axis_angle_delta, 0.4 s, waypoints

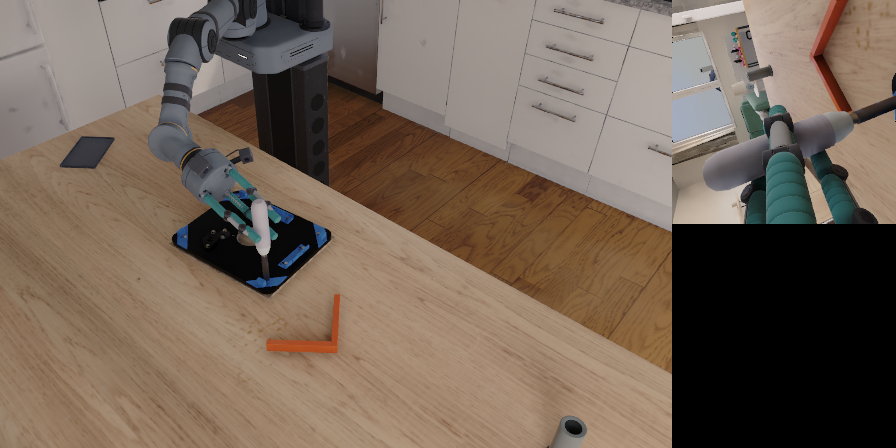R 572 660 918, -1 96 -26, 50 -22 -83, 45. Base. Camera 1112 1354 1651, -56 -53 -64, -68 73 0

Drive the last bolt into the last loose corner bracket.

position: 0.0 0.0 -1.1; rotation: -0.94 0.33 -0.07 0.6; gripper: 3.0
base: 0.0 0.0 0.0
